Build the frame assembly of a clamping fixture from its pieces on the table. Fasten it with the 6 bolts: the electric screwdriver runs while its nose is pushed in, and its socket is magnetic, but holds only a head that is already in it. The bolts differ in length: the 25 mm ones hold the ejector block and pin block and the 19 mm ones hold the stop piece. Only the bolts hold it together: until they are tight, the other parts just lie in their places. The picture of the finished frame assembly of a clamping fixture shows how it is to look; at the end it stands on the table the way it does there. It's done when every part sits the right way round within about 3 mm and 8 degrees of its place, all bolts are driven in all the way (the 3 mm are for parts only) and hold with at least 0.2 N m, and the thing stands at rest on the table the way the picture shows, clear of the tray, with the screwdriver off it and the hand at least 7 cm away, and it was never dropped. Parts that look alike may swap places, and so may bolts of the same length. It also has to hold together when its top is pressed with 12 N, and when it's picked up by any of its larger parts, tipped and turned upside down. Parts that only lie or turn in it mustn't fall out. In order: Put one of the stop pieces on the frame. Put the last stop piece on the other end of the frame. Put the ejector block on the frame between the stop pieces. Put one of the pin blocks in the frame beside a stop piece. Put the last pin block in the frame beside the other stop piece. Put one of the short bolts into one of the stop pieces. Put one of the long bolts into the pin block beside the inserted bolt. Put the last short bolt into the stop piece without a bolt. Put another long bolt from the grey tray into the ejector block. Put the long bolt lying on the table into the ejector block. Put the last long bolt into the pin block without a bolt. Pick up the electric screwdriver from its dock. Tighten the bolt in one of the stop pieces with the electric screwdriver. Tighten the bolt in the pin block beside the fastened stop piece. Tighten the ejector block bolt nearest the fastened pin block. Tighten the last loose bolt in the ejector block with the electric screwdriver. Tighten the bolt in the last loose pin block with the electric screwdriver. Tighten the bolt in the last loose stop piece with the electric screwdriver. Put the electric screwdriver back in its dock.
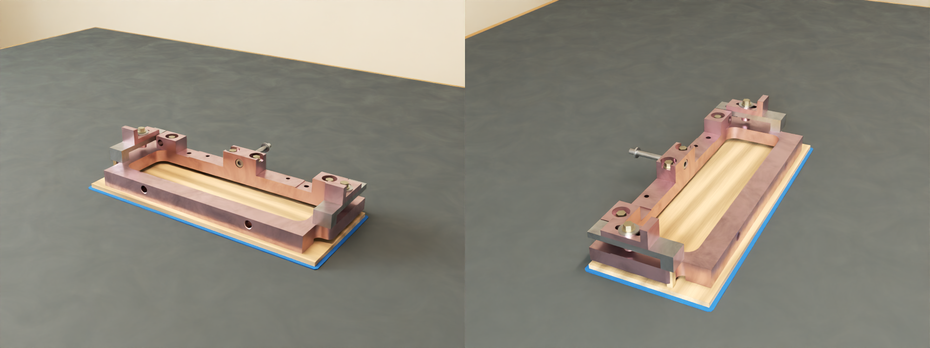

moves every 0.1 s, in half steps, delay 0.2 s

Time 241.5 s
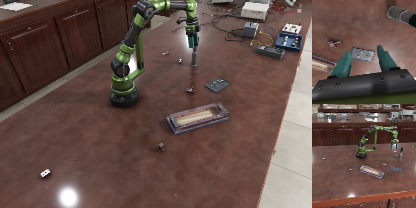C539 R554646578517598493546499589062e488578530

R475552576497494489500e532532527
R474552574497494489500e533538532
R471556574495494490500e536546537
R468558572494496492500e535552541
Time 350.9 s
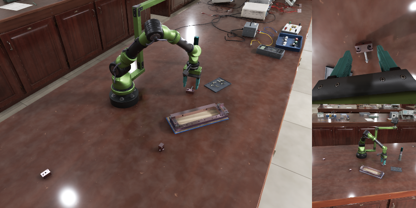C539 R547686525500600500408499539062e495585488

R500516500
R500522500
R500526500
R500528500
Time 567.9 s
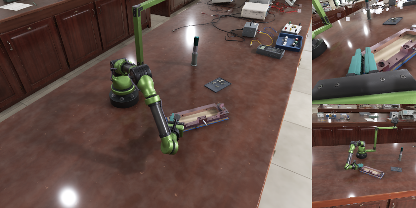C539 R519678454518517597598503482010e481615447

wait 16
R499500499
hold
R500502500
hold
R500502500
hold
R500502500
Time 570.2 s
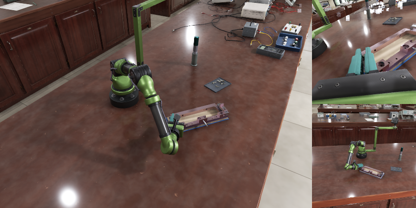C539 R519678454518517597598503481010e481615447

R500502500
R500502500
R500504500
R500504500
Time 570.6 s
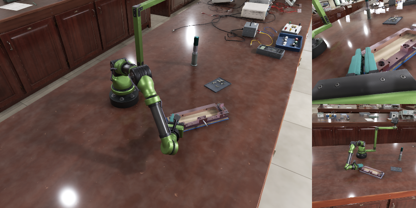C539 R519679454518517597598503482010e481615447

R500504500
R500504500
R501504501
R501504501
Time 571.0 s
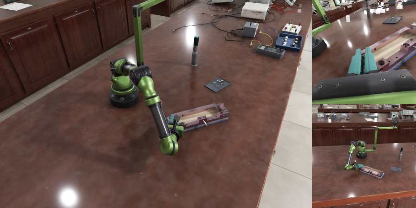C539 R519680454518517597598503482010e481616447

hold
hold
hold
hold
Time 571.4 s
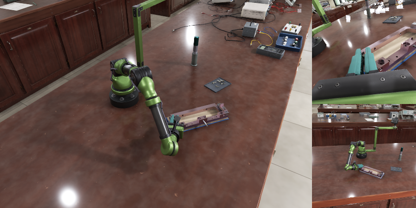C539 R519680454518517597598503482010e482616447

hold
hold
hold
hold
R501500501500500500514
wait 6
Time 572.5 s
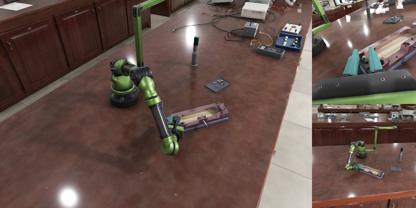C539 R519680454518517597598503482024e482616447

hold
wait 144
R499492499
R500482500
R509468503499502501500
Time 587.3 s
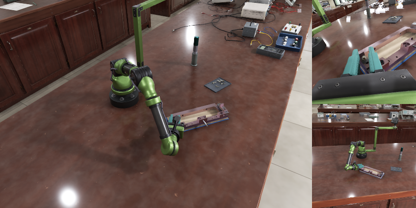C539 R519680454518517597598503482024e482616447

R523456508494504503500
R549456518489508506500
R572462529486514509500
R582474542485516510500
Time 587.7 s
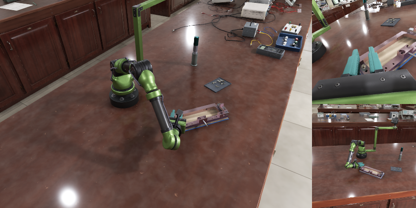C539 R524672456520522595597505478024e484608452

R583484549485518510500
R584490554483518509500
R581492557485520508500e549468585
R578496560487520507500
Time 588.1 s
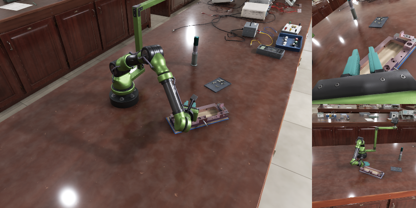C539 R542667466530535589593509465024e496599468

R577500564487520507500
R574502573487520507500
R567502580489522506500
R560502582489522503500
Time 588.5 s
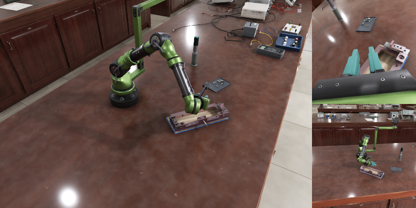C539 R557667478539544581588510453024e502595482

R555504582489520503500
R550506581492520503500e501482583
R546506579492520503500
R542510581493520502500
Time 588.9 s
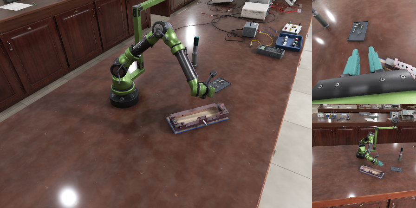C539 R570668496549551571579508439024e505589500

R539510584493520502500
R535512588493520502500
R532512591494520500500
R531516590494520497500e480492553
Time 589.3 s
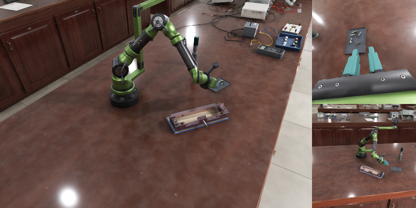C539 R580670516559556558568506426024e502586520

R529520588494520497500e481492532
R524526586496518499500e489494514
R519530579496516499500e497500509
R513534565497514497500e506508508
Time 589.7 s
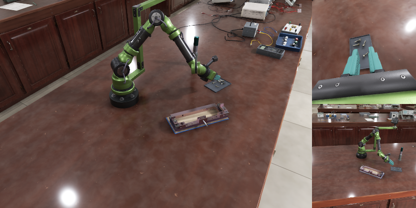C539 R586675535567557547556503417024e499585528

R508536549499510499500
R505532530499506499500e513516510
R502522516
R500512503
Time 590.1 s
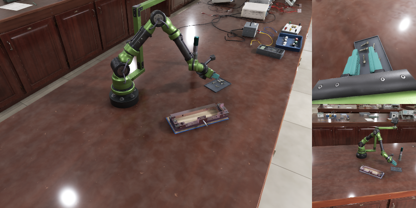C539 R588682546571558541550501413024e500586531

hold
hold
hold
hold
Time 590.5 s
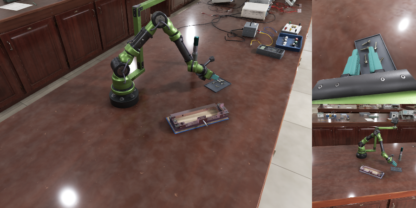C539 R588684547571557541550500413024e501588531

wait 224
R500500500500500500490
R500504500
R500508500
R500516500
R499524501
R497528500e516516498
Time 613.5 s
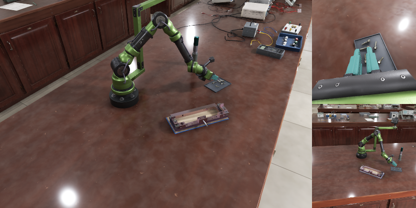C539 R588686547571557541550500413014e503589532

R499526499
R500520500e512510490
R500516503
R500512500
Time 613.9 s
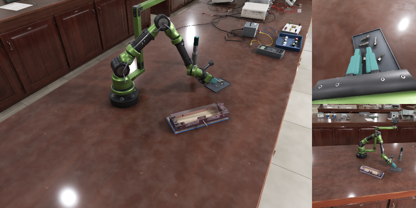C539 R588691547571557541550500413014e506592531

R500510503
hold
R500502500
R500500500500500500485
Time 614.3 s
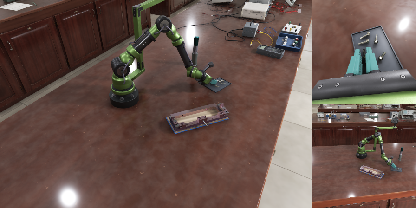C539 R588693547571557541550500413014e507594531

hold
hold
hold
hold
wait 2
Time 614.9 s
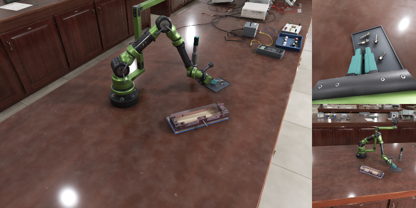C539 R588693547571557541550500413010e507594531

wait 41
R500498500
R500490500
R501478496
R501458487497500503500
R498444473493500507500
R493444446486498512500
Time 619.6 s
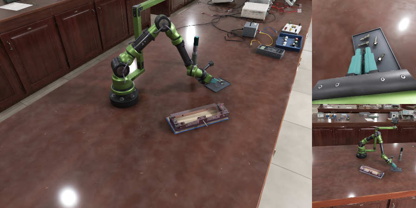C539 R588688546571558540550500413010e504590529

R491450422481496515500
R488456411476494516500
R483464407476494516500e470474474
R476476403475494521500
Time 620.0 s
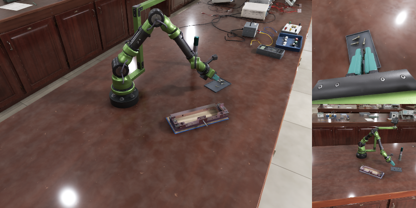C539 R586678534565568535551495414010e498583521

R470484403474494522500
R465486401472494523500
R462488403472492523500
R458490405474492525500
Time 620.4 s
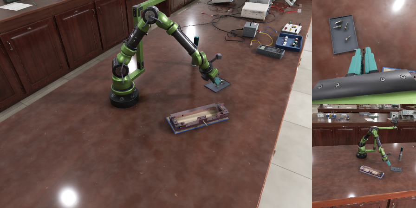C539 R580672510551583522557486419010e491578518

R452492408474492525500
R448492412474490525500
R447492417474490525500
R444494420475490526500
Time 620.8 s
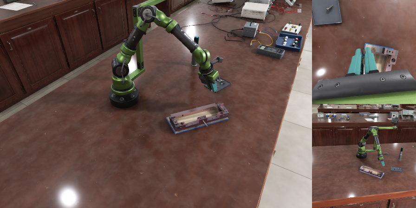C539 R570670490534594507565482426010e490577518

R443496424477490528500
R440500427477490528500
R439502428477490528500
R436506431477490528500
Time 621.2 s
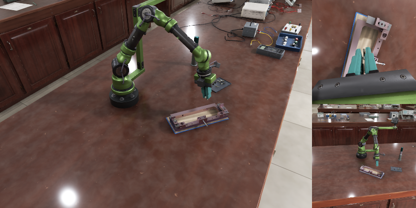C539 R559669475517598494573483434010e491577517

R432508435477490528500e512508511
R429512444478490529500
R429514450480492527500
R432520452481492529500
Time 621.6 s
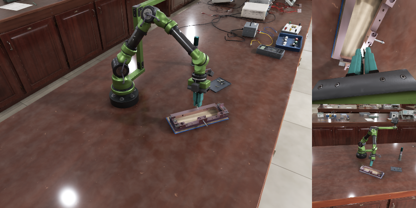C539 R543671459496597475581489443010e493579519

R439526456482492527500
R457534470486494520500
R473538485492496512500
R487534493495498506500
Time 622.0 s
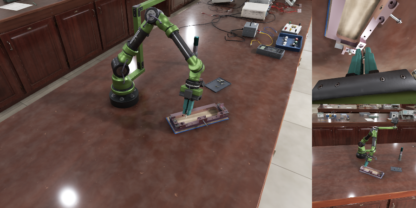C539 R530676451480591463586498448010e497582521

R494524497
R499512501
hold
hold
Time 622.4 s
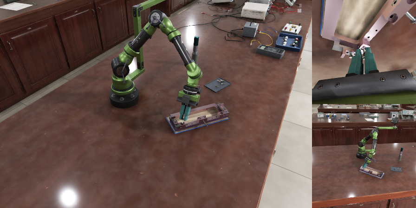C539 R528682450478589461586499449010e500585522

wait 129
R501502499
R500504497
R499506499
R499506499
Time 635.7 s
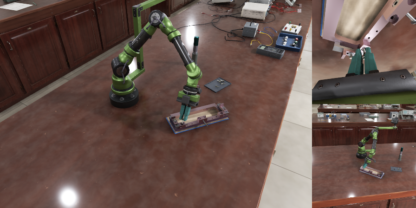C539 R528682450478589461586499449010e501585522

R499504499
R499502499
R499502499
hold
